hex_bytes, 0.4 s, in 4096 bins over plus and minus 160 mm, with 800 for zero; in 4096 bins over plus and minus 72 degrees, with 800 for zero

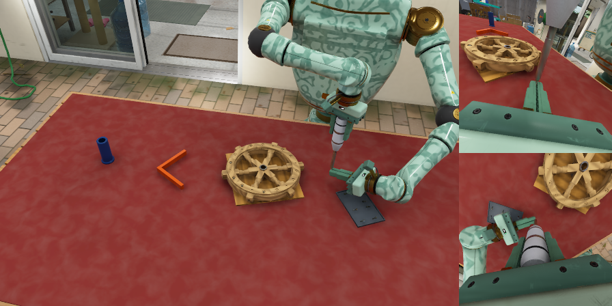R 333 765 915, 0 100 -1, -74 1 68, 37. L 344 931 907, -73 27 63, 65 0 76, 2. Base. Camera 985, -1 68 73, 100 1 0

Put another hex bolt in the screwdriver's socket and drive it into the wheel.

80F7F082D7FD7FF8E4C13807805800800800800FFB800800800
